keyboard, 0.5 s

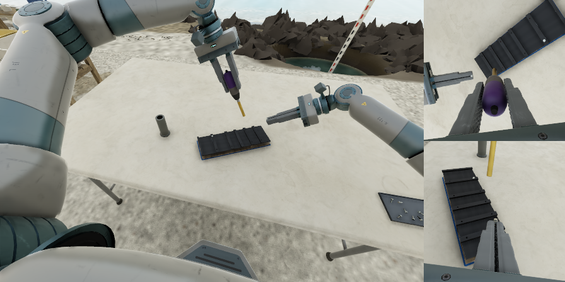R 244 473 504, -80 58 19, 23 0 97, 2. L 73 322 520, 42 90 -11, -88 43 20, 33. Base. Head 14 50. Camera 1335, 0 77 64, 100 0 0

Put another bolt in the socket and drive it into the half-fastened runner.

R> x2 L> d66 f4 w8 l1 x33
